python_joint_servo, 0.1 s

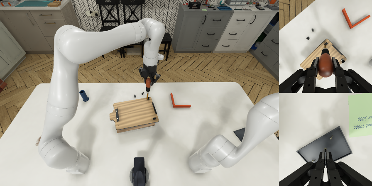R joints -53 38 19 110 -21 35 71, 229 -721 806, 0 0 -100, -25 -97 0, 2. L joints 38 36 -13 63 8 81 -17, 456 -62 1033, 1 -1 -100, -54 -84 0, 34. Camera -84 -1 1581, 63 -1 -77, -1 -100 0
right.servo_j([-0.932, 0.671, 0.334, 1.924, -0.360, 0.604, 1.240])
right.gripper.move(0.002)
left.servo_j([0.663, 0.632, -0.231, 1.099, 0.139, 1.416, -0.296])
left.gripper.move(0.034)

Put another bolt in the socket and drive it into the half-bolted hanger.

right.gripper.move(0.000)
left.servo_j([0.667, 0.635, -0.230, 1.089, 0.141, 1.423, -0.299])
left.gripper.move(0.000)
